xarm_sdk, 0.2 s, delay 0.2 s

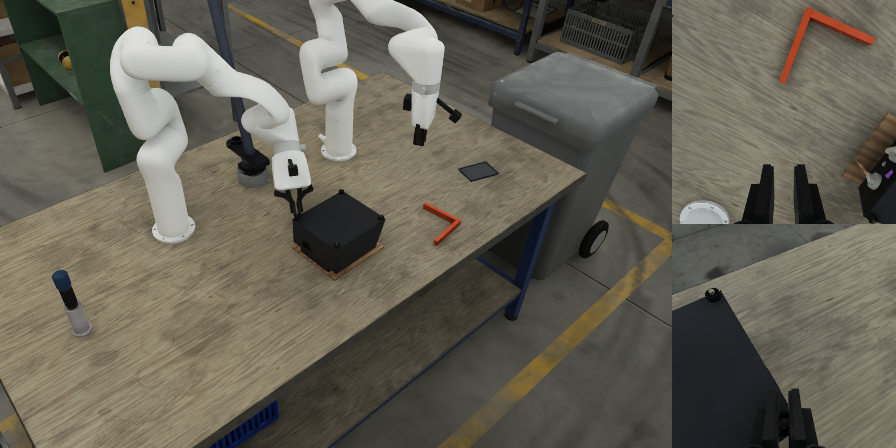R 358 -90 150, 66 -34 -67, -49 -87 -4, 6. L 440 308 259, 2 -1 -100, 49 -87 1, 14. Camera 1377 -847 1172, -57 50 -65, 66 75 1
right.set_servo_cartesian([357.5, -90.0, 150.0, -176.8, -48.1, -31.6])
right.set_gripper_position(56)
left.set_servo_cartesian([440.2, 307.6, 259.3, 179.2, -0.7, 29.0])
left.set_gripper_position(134)

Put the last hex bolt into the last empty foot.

right.set_servo_cartesian([356.8, -89.1, 147.6, -176.8, -48.1, -31.6])
right.set_gripper_position(1)
left.set_servo_cartesian([440.2, 307.5, 259.2, 179.3, -0.7, 29.1])
